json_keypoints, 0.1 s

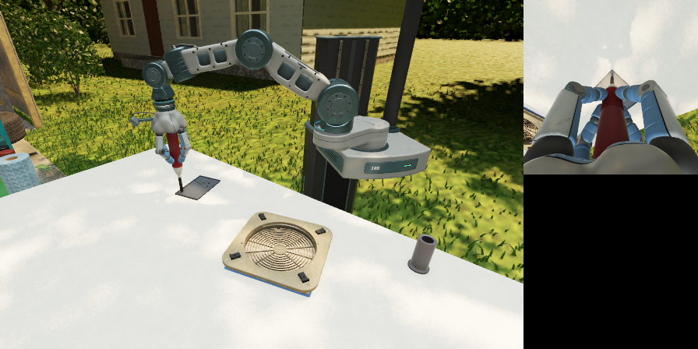R -6 -633 144, 1 3 -100, -80 60 1, 27, tips 0 -21 156, 24 0 156, 0 26 156, -23 0 157. Base. Camera 879 -498 523, -87 15 -47, 17 98 0
{"arm": {"points": [-6.8, -637.0, 264.0, 13.0, -647.2, 143.8, -24.8, -618.9, 144.4], "thumb": [0.0, -20.7, 156.2], "index": [24.2, 0.0, 156.4], "middle": [0.0, 25.6, 156.1], "ring": [-22.8, 0.0, 157.1]}, "base": [0.0, 0.0, 0.000]}

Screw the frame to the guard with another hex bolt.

{"arm": {"points": [-7.0, -640.1, 264.9, 6.1, -647.2, 144.7, -17.8, -625.6, 145.2], "thumb": [1.0, 0.4, 145.0], "index": [-15.8, 0.0, 128.4], "middle": [4.0, -12.4, 131.2], "ring": [14.3, 0.0, 133.1]}, "base": [0.0, -0.1, 0.000]}
